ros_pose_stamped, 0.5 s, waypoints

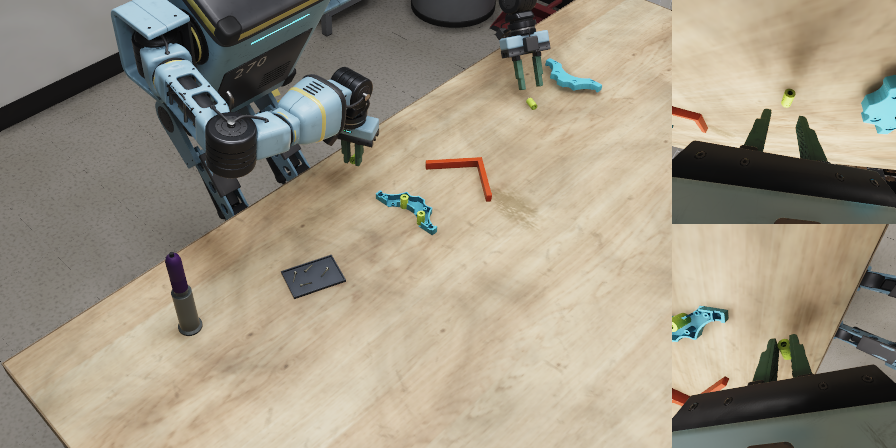R 390 4 60, -7 7 -100, -91 -41 3, 17. L 500 514 61, 51 -26 -82, 45 89 0, 36. Base. Camera 1423 -960 1251, -54 47 -70, 68 73 -4
right_pose: {position: {x: 0.3896, y: 0.0045, z: 0.0602}, orientation: {x: -0.840, y: 0.541, z: 0.048, w: 0.010}}
right_gripper: {position: 0.0167}
left_pose: {position: {x: 0.5005, y: 0.5144, z: 0.0608}, orientation: {x: 0.223, y: 0.927, z: -0.069, w: 0.292}}
left_gripper: {position: 0.0357}
base: {forward: 0.0000, left: 0.0000, turn_left: 0.000}

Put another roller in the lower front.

right_pose: {position: {x: 0.4225, y: -0.0020, z: 0.0667}, orientation: {x: -0.955, y: 0.262, z: -0.117, w: -0.074}}
right_gripper: {position: 0.0000}
left_pose: {position: {x: 0.5004, y: 0.5144, z: 0.0620}, orientation: {x: 0.224, y: 0.927, z: -0.069, w: 0.292}}
base: {forward: 0.0000, left: 0.0002, turn_left: 0.000}
